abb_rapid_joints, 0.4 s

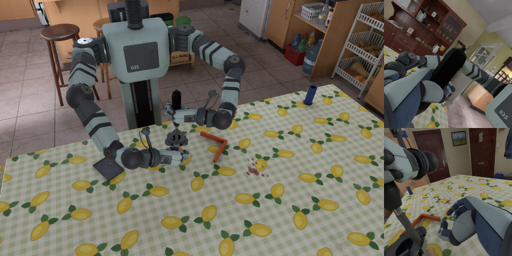R joints 90 14 46 51 -33 -52 -4, 555 39 141, -63 62 -47, 70 71 0, 8, tips 14 25 90, 15 54 91, 5 37 62, -8 34 55. L joints 86 31 75 70 -30 -82 11, 446 29 276, -94 -35 -3, -35 94 -3, 0, tips 12 -49 97, 18 -43 103, 3 -42 103, -11 -42 102. Torso joints 670. Base. Camera 1212 -162 882, -69 25 -68, 34 94 1
T_ROB_R: MoveAbsJ [90.4,14.0,46.4,51.3,-33.2,-52.5,-3.9], vmax, fine, tool0;
T_ROB_R: g_MoveTo 7.9;
T_ROB_R: Set_thumb [14.2,25.0,89.9];
T_ROB_R: Set_index [14.9,54.1,91.4];
T_ROB_R: Set_middle [5.4,36.8,61.9];
T_ROB_R: Set_ring [-8.1,33.5,55.4];
T_ROB_L: MoveAbsJ [85.9,30.5,75.3,69.9,-30.3,-82.4,11.4], vmax, fine, tool0;
T_ROB_L: g_MoveTo 0.0;
T_ROB_L: Set_thumb [12.3,-48.9,97.3];
T_ROB_L: Set_index [17.6,-42.7,103.4];
T_ROB_L: Set_middle [3.5,-42.1,102.9];
T_ROB_L: Set_ring [-10.8,-41.8,102.2];
Set_torso [670.1];
Set_base [0.0,0.0,0.0];

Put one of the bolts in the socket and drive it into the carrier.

T_ROB_R: MoveAbsJ [90.5,14.0,46.3,51.4,-33.2,-52.4,-3.9], vmax, fine, tool0;
T_ROB_R: g_MoveTo 7.7;
T_ROB_R: Set_thumb [14.1,24.5,89.9];
T_ROB_R: Set_index [14.9,53.4,92.1];
T_ROB_R: Set_middle [5.4,36.7,61.5];
T_ROB_R: Set_ring [-8.1,33.6,55.0];
T_ROB_L: MoveAbsJ [86.8,28.8,74.5,68.3,-28.7,-82.3,12.6], vmax, fine, tool0;
T_ROB_L: Set_thumb [26.2,-66.6,84.4];
T_ROB_L: Set_index [16.8,-26.1,94.5];
T_ROB_L: Set_middle [4.0,-37.6,100.4];
T_ROB_L: Set_ring [-10.9,-40.7,102.0];
